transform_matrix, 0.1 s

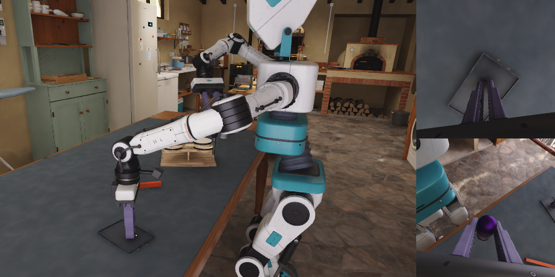R 291 115 1044, -41 45 -79, 74 67 0, 35. L 417 563 780, 0 -1 -100, -38 93 -1, 9. Base. Camera -5 1240 1311, 27 -92 -29, -96 -29 4
right matrix: -0.532 0.743 -0.405 0.291 0.590 0.669 0.453 0.115 0.608 0.002 -0.794 1.044; gripper: 0.035
left matrix: -0.926 -0.379 0.004 0.417 -0.379 0.925 -0.005 0.563 -0.002 -0.006 -1.000 0.780; gripper: 0.009
base: 0.000 0.000 0.000

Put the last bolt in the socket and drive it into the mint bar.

right matrix: -0.532 0.743 -0.406 0.291 0.589 0.669 0.453 0.115 0.609 0.002 -0.794 1.045; gripper: 0.025
left matrix: -0.926 -0.379 0.004 0.417 -0.379 0.926 -0.005 0.563 -0.001 -0.006 -1.000 0.775; gripper: 0.010
